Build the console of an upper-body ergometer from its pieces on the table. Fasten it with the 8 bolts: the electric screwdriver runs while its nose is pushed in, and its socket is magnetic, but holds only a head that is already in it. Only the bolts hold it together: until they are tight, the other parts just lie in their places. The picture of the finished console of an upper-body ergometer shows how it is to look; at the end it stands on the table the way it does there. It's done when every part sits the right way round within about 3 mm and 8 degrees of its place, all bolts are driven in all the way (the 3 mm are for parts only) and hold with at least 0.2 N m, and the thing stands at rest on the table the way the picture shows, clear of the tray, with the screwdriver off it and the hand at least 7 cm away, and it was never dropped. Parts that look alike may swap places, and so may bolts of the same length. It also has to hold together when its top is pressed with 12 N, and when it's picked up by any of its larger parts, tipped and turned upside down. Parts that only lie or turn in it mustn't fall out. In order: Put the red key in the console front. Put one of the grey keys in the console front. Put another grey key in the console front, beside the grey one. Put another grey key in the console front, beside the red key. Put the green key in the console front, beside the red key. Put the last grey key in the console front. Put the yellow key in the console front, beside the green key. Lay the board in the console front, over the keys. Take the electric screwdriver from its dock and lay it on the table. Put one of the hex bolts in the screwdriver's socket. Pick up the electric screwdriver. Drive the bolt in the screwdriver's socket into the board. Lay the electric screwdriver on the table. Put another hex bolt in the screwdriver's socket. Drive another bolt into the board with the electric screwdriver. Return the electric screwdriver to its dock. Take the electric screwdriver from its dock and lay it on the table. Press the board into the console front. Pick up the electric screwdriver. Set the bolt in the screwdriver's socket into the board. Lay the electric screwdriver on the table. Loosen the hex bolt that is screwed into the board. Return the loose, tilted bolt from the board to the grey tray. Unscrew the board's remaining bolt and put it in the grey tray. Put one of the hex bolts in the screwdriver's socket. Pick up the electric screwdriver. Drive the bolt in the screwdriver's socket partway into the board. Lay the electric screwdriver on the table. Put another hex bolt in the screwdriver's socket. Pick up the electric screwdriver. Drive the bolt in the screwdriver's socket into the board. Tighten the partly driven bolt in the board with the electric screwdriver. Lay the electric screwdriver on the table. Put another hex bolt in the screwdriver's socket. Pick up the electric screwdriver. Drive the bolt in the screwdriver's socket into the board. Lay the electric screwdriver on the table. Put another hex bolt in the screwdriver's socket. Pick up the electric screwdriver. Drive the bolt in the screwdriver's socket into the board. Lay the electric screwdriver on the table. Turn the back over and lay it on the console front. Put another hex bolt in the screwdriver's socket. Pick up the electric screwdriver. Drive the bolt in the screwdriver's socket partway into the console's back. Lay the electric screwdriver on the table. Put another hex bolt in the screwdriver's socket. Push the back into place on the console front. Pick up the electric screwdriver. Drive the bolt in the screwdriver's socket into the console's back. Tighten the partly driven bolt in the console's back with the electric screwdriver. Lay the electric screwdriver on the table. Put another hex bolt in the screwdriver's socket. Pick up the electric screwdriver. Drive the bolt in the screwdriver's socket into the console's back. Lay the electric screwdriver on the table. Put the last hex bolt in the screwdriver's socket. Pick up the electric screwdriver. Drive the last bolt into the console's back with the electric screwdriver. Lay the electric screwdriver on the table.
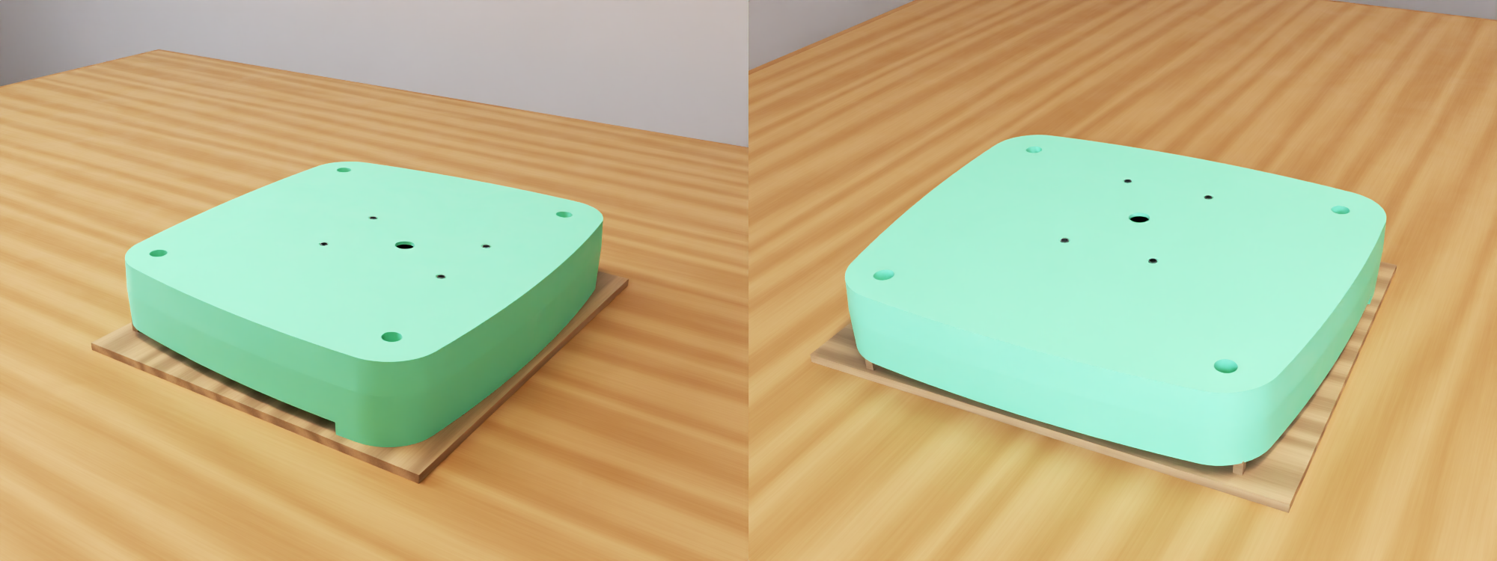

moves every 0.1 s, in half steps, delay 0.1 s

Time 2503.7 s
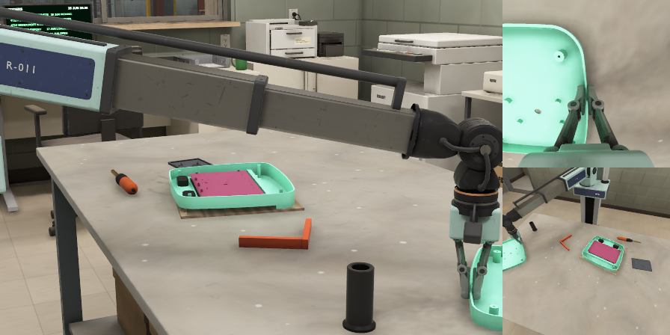C513 R583614511499600500403499526003e557551515

R503500492
hold
hold
hold
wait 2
